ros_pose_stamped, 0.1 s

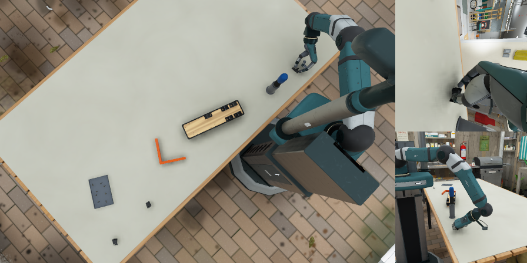R 316 300 19, -69 2 -72, -1 -100 -1, 10, tips 15 29 124, 15 65 125, 7 44 74. Base. Camera -402 329 1386, 8 7 -99, 71 -70 1
pose: {position: {x: 0.3155, y: 0.3004, z: 0.0192}, orientation: {x: -0.929, y: 0.003, z: 0.371, w: 0.007}}
gripper: {position: 0.0100}
thumb: {thumb_x: 0.0152, thumb_y: 0.0292, thumb_z: 0.1240}
index: {index_x: 0.0151, index_y: 0.0648, index_z: 0.1253}
middle: {middle_x: 0.0067, middle_y: 0.0435, middle_z: 0.0745}
base: {forward: 0.0000, left: 0.0000, turn_left: 0.000}

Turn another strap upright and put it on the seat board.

pose: {position: {x: 0.3156, y: 0.3006, z: 0.0168}, orientation: {x: -0.929, y: 0.003, z: 0.370, w: 0.009}}
gripper: {position: 0.0101}
thumb: {thumb_x: 0.0153, thumb_y: 0.0291, thumb_z: 0.1242}
index: {index_x: 0.0148, index_y: 0.0649, index_z: 0.1252}
middle: {middle_x: 0.0066, middle_y: 0.0436, middle_z: 0.0746}
base: {forward: 0.0002, left: 0.0000, turn_left: 0.000}
